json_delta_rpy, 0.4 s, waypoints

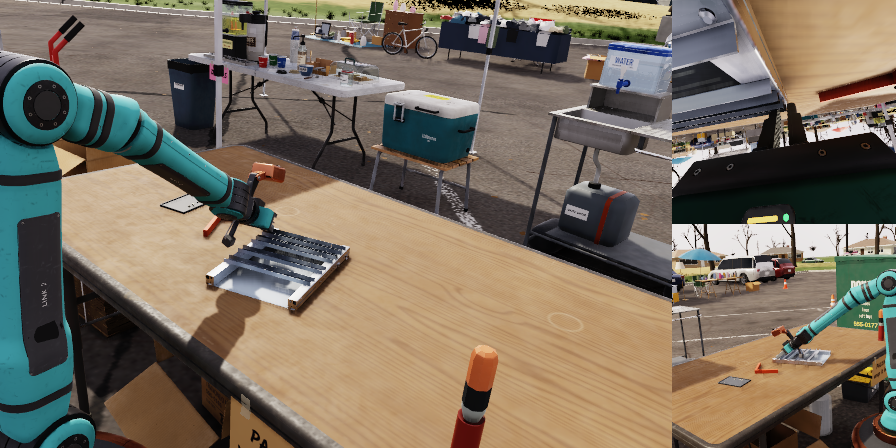R 734 178 44, 75 25 -61, -33 94 -1, 11. Base. Camera -182 -840 659, 70 59 -40, 67 -74 8

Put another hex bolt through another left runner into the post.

{"arm": {"position": {"x": 0.0, "y": -0.2, "z": 7.4}}, "base": {"forward": 0.1, "left": -0.2, "turn_left": 0.0}}
